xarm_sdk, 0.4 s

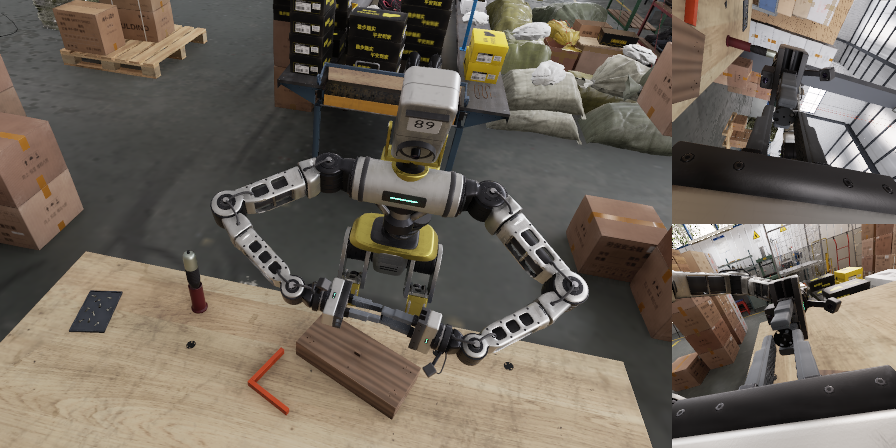R 399 -17 241, 4 100 -4, 100 -4 -7, 21. L 401 7 240, -17 -99 4, 5 4 100, 26. Base. Camera 1078 -28 1077, -75 -12 -65, -21 97 7
right.set_servo_cartesian([399.3, -17.1, 240.9, -123.2, -85.3, 31.0])
right.set_gripper_position(164)
left.set_servo_cartesian([401.4, 7.3, 239.6, 87.5, 2.6, -9.7])
left.set_gripper_position(197)
base.move(0.0, 0.0, 0.0)

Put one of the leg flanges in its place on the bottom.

right.set_servo_cartesian([399.4, -16.6, 240.9, -122.5, -85.4, 30.2])
right.set_gripper_position(187)
left.set_servo_cartesian([401.3, 7.4, 239.6, 87.5, 2.6, -9.7])
left.set_gripper_position(181)
base.move(-0.1, 0.0, 0.0)
